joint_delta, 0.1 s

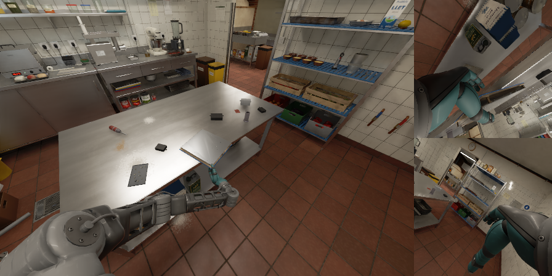R joints 49 74 -41 127 52 -47 39, 557 -243 1107, 45 17 -88, 82 30 48, 96, tips 15 -12 123, 21 106 124, 4 106 126, -13 106 122. L joints 25 21 -41 63 -39 -91 -72, 549 447 770, 27 90 34, -10 -33 94, 66, tips 15 -6 125, 21 -87 125, 4 -87 125, -12 -88 122. Torso joints 326. Base. Head 52 43. Camera 212 65 1497, 46 58 -68, 78 -62 0

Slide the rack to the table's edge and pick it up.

R500500500500500500500499t500500500i499501500m500499500r500500500 L516508507470508532500500t500500500i500500500m500500500r500500500 B500500500 E500500
